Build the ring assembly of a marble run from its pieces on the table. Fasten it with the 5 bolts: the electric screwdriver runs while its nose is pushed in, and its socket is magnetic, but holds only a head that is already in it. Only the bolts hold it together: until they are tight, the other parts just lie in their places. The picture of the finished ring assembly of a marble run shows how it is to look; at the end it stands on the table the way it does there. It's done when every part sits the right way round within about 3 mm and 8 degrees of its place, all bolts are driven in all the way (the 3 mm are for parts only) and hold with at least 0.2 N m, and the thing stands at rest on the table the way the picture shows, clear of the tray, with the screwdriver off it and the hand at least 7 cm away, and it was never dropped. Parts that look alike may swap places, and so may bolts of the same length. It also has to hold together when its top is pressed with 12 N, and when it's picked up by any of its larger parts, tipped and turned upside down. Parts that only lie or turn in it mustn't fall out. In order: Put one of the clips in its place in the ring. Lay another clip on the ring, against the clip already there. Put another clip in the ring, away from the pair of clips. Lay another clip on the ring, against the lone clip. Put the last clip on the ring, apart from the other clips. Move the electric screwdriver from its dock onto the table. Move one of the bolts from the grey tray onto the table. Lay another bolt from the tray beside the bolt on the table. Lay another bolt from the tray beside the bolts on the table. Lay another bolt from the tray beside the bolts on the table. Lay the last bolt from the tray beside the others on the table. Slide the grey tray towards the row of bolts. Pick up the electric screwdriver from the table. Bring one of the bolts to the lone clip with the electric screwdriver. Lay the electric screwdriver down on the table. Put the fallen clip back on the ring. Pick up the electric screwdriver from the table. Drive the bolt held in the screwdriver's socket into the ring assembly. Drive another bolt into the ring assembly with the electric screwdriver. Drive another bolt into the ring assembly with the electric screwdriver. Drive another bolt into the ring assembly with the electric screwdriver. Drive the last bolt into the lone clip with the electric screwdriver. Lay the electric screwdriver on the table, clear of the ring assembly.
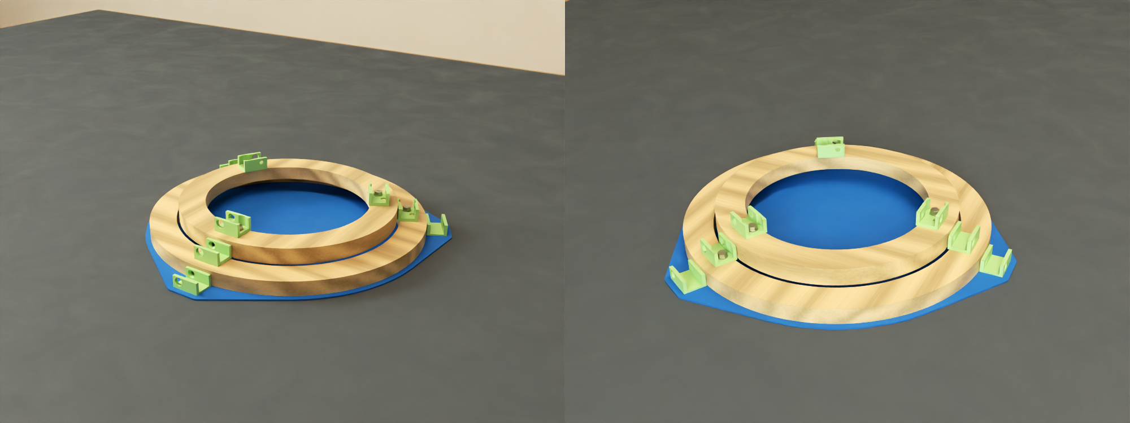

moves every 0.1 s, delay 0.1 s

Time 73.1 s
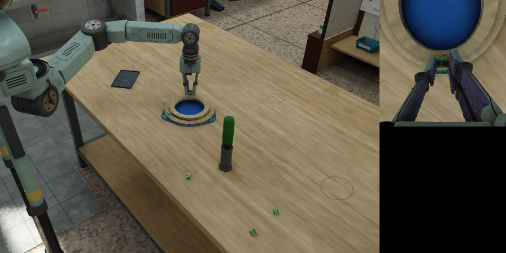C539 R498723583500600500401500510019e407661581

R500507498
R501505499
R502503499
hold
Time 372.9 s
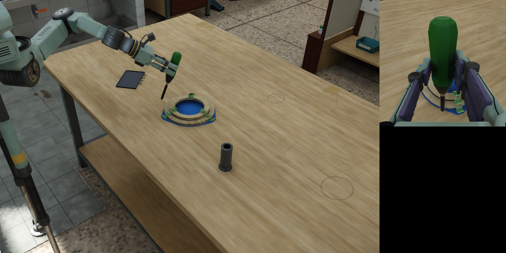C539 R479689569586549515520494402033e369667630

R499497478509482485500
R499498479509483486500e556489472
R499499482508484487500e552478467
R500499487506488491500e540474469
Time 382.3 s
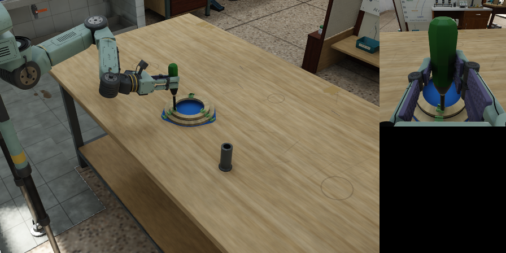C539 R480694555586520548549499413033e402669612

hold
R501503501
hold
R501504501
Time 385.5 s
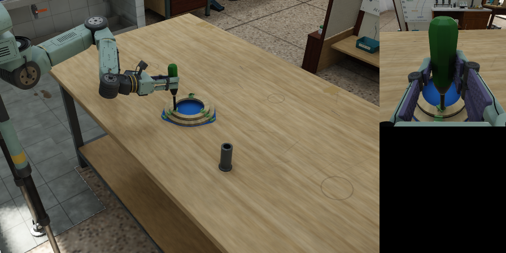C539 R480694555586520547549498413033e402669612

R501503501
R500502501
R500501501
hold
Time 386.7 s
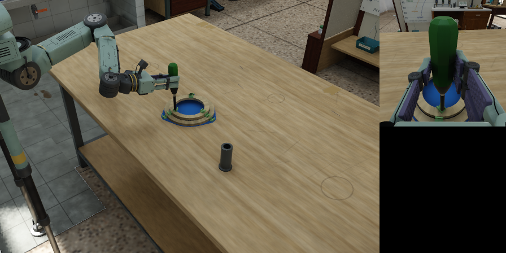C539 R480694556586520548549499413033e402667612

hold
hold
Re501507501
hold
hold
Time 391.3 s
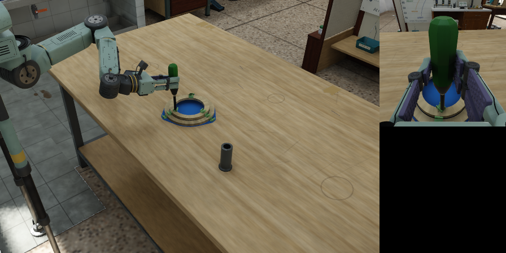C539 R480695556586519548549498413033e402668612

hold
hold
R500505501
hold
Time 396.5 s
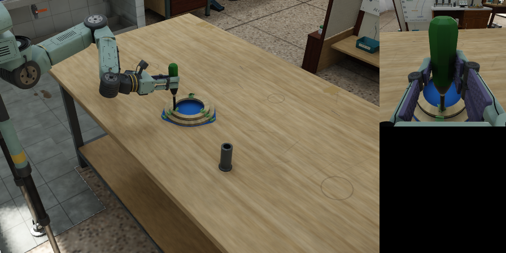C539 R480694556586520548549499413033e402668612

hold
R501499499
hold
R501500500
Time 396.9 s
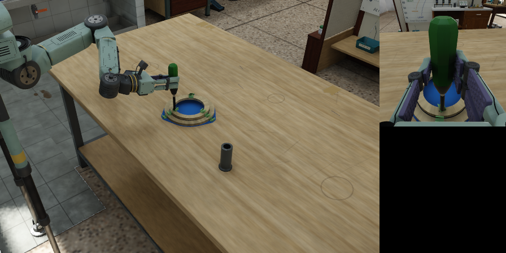C539 R480694556585520548549500413033e402668612

hold
R501500501
R500500502
hold
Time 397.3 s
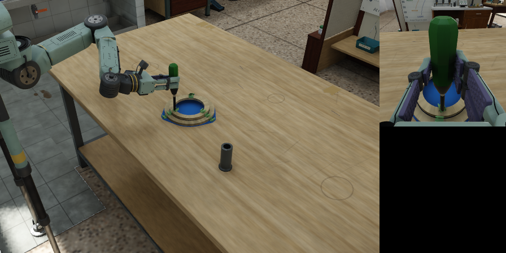C539 R481694556585521548549499413033e402668612

R498500501
R498500500
R498500499
R499500498
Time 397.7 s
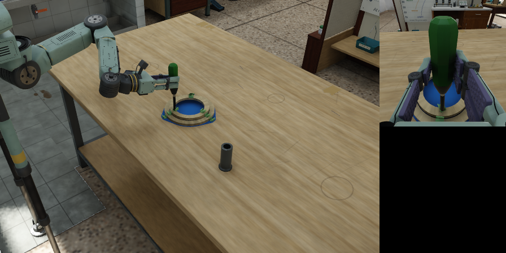C539 R480694556586520548549499413033e402668612

R500500498
R501500498
R502501499
R502500500
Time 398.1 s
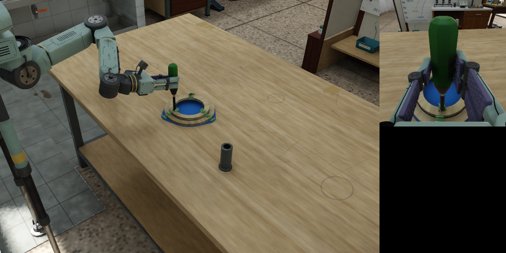C539 R480694555585520548549500413033e402668612

R502500501
R501500502
R500500502
R499500500
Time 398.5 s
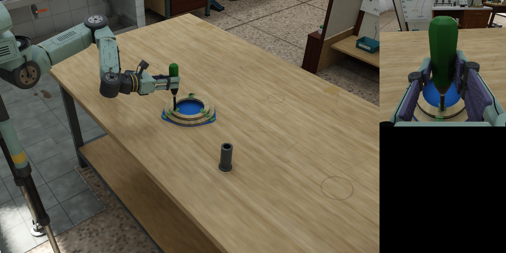C539 R481694556585521548549499413033e402668612

hold
R499500500
hold
hold
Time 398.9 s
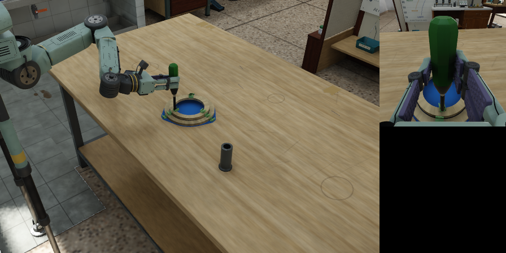C539 R480694556586520548549499413033e402668612

hold
hold
hold
R500501500
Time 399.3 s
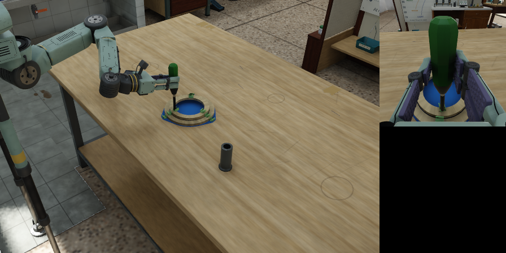C539 R480694556586520548549499413033e402668612

R500502500
R500503500
R500503500
R500503500
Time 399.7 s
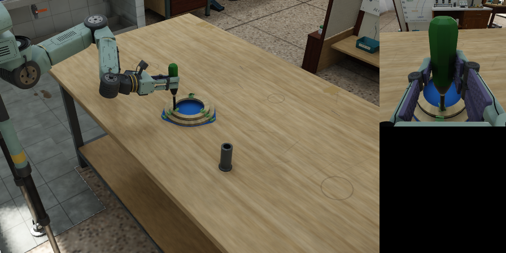C539 R480695556586520548549499413033e402669612

R500503500
R501504500
hold
hold
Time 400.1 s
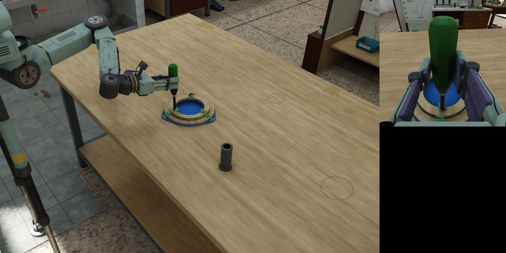C539 R480695556586519548549499413033e402669612

hold
R500503501
R500504501
hold
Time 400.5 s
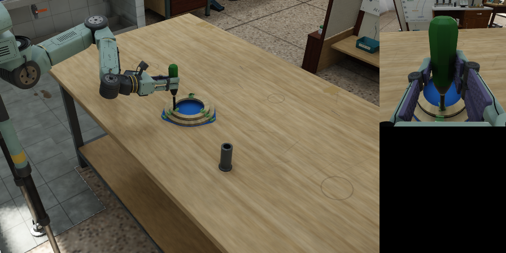C539 R480695556586519548549499413033e402669612

hold
hold
hold
hold
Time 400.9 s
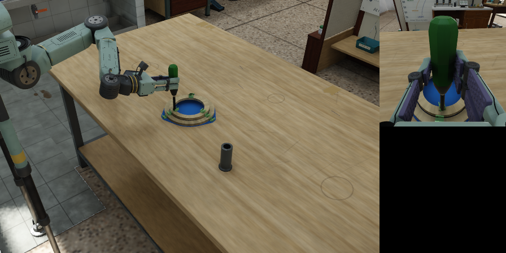C539 R480695556586519548549499413033e402669612

hold
R500504500
hold
hold
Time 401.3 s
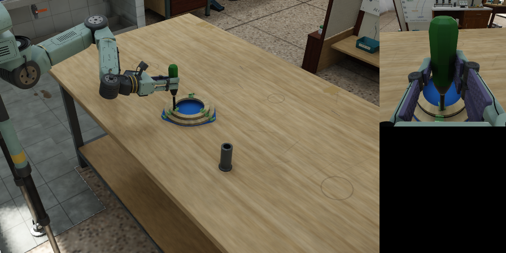C539 R480695556585519549550500413033e403668612

hold
hold
hold
hold
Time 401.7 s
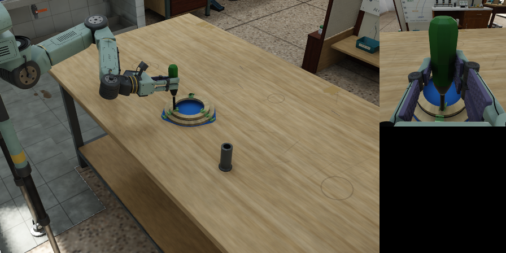C539 R480695556586519548549500413033e402668612

hold
hold
R500504500
hold
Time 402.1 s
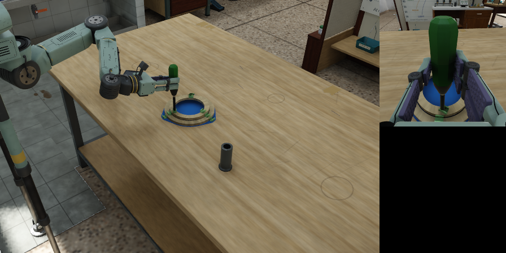C539 R480696556585521549550499413033e403669611

hold
hold
hold
hold
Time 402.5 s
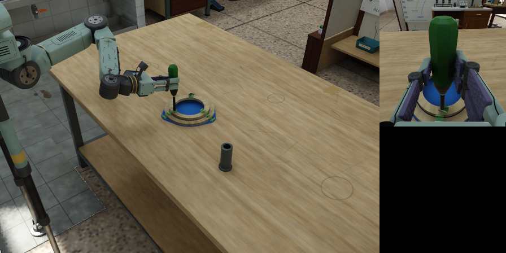C539 R480696556586520548549499413033e402669612

hold
hold
hold
hold
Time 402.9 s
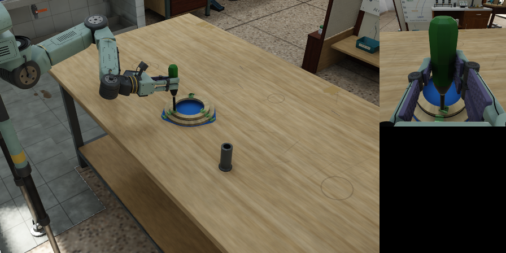C539 R480696556586520548549499413033e402669612

hold
hold
hold
hold
hold
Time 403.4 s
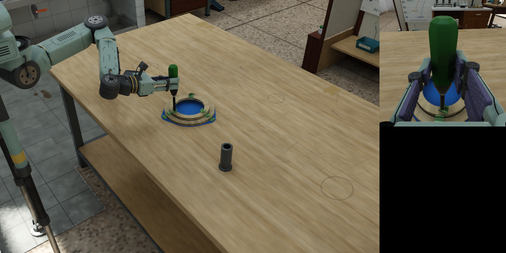C539 R480696556586520548549499413033e402669612

Re501493498
hold
hold
hold
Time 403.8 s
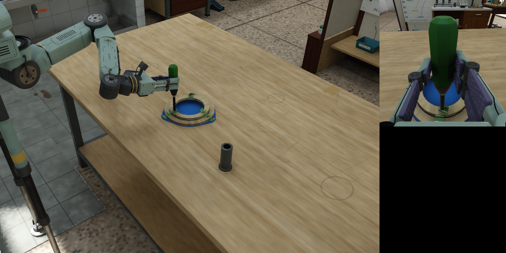C539 R480696556586520548549499413033e402667612

R500502500
R500497500e499490499
R501494498502500501500e501482495
R502497494505500503500e507479489
R504499488510500504500e514476480
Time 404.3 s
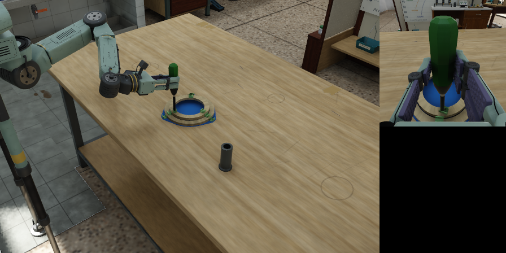C539 R481695555585520548549500413033e403662610

R506499483514500506500e519469471
R508499481516500507500e520471467
R509500479518501508500
R508502479518501508500
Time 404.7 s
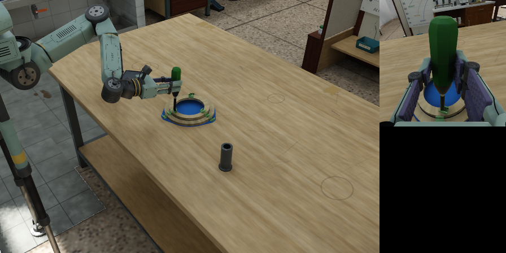C539 R483695550583519552549517415033e411652598

R507508483516501508500
R505510489511501508500
R502506494507501504500
R501504496504501505500
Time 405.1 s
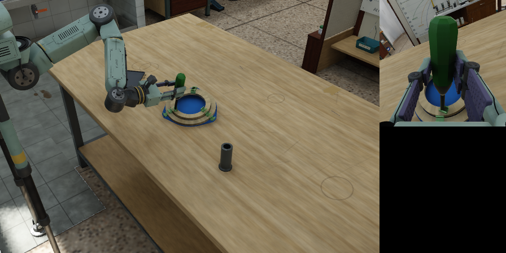C539 R486695543583513555548536420033e416651589

R500500498
R500497500
R500495501
R500494501
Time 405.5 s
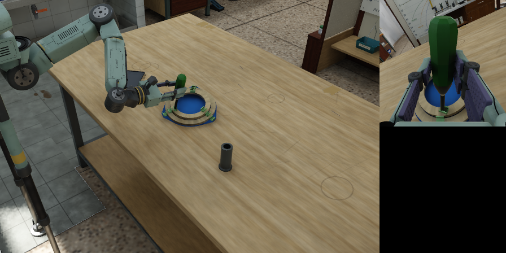C539 R486694542583515554545538419033e415649590

R499496502
hold
hold
hold
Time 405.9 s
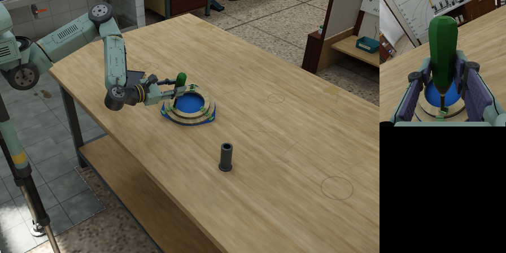C539 R486693543582516554545540420033e415648590

hold
hold
hold
hold
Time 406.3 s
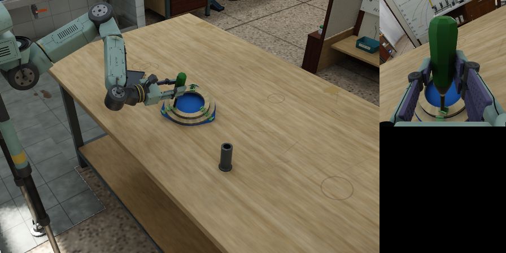C539 R486693543582516554545540420033e415648590

hold
hold
hold
hold
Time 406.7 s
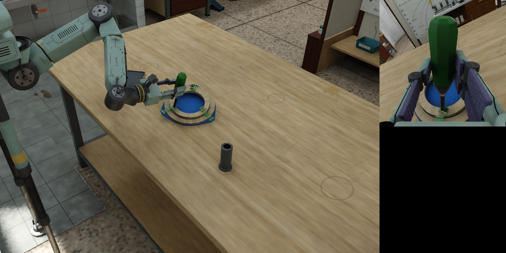C539 R486693543582516554545540420033e415648590

hold
hold
hold
hold
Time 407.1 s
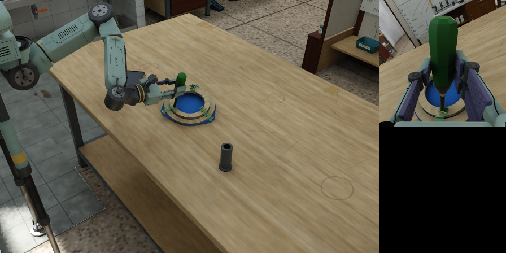C539 R486693543582516554545540420033e415648590

hold
hold
hold
hold
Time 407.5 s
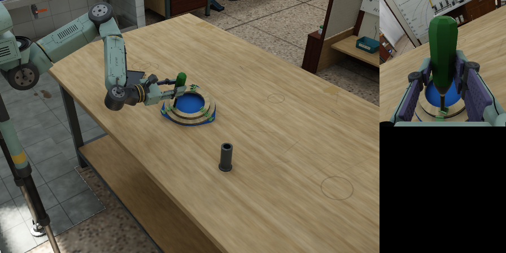C539 R486693543582516554545540420033e415648590

hold
hold
hold
hold
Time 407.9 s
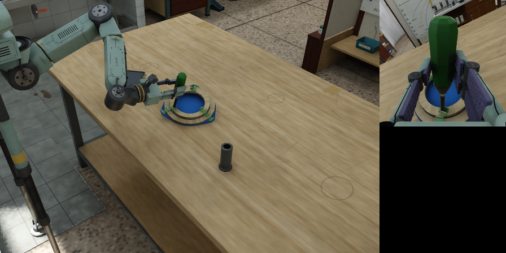C539 R486693543582516554545540420033e415648590

hold
hold
hold
hold
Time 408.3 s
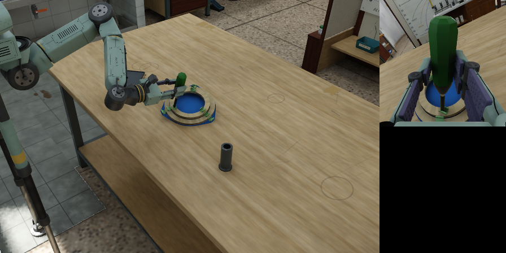C539 R486693543583516554545540420033e415648590

hold
hold
hold
hold
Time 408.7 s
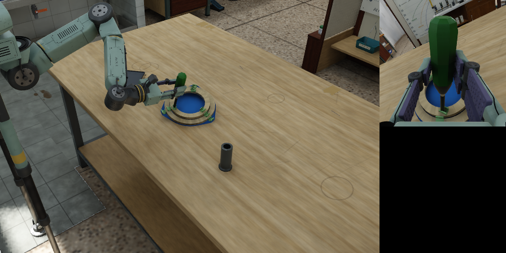C539 R486693543582516554545540420033e415648590

hold
hold
hold
R500499500501500500500
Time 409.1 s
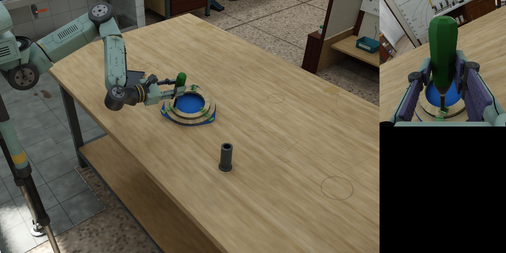C539 R486693543582516554545540420033e415648590

hold
hold
hold
hold
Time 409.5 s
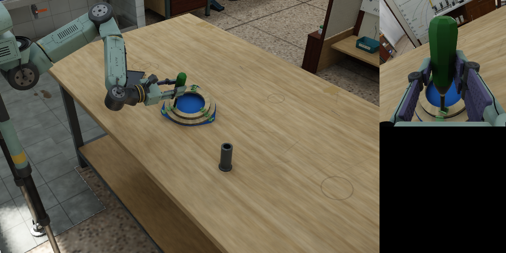C539 R486693543582516554545540420033e415648590

hold
hold
hold
hold
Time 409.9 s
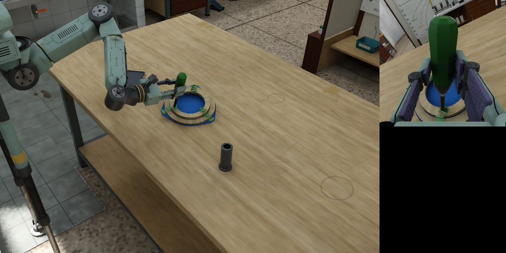C539 R486693543582516554545540420033e415648590

hold
hold
hold
hold
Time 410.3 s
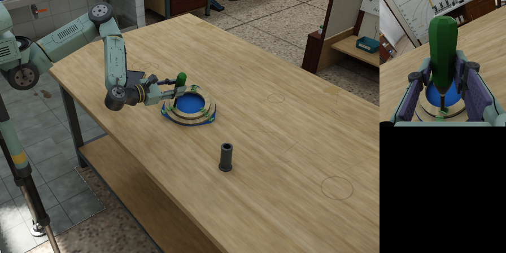C539 R486693543582516554545540420033e415648590

hold
hold
hold
hold
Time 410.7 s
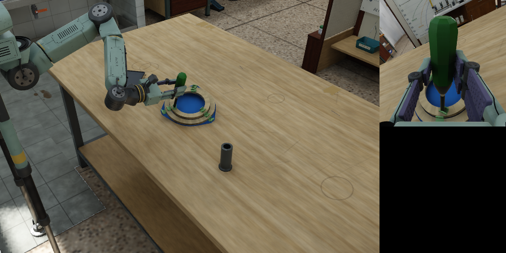C539 R486693543582516554545540420033e415648590

hold
hold
hold
hold
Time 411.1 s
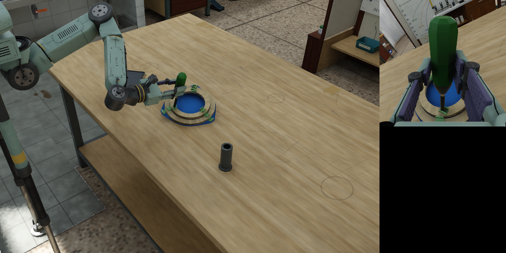C539 R486693543582516554545540420033e415648590

hold
hold
hold
hold
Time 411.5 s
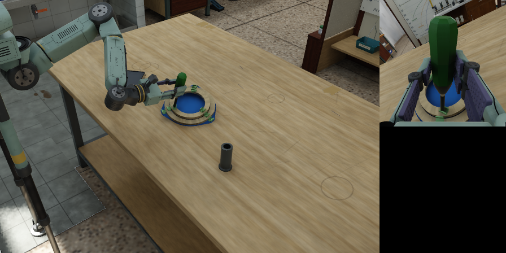C539 R486693543583516554545540420033e415648590

hold
hold
hold
hold
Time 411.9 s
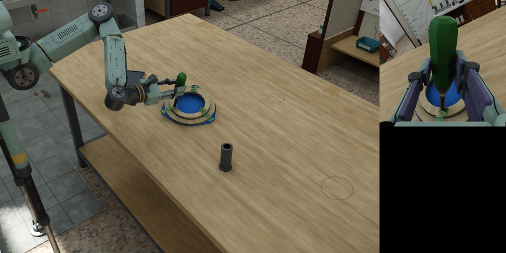C539 R486693543582516554545540420033e415648590

hold
hold
hold
hold
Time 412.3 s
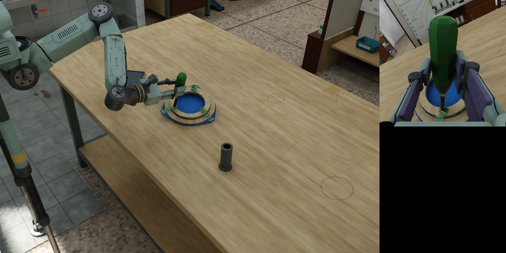C539 R486693543582516554545540420033e415648590

hold
hold
hold
hold
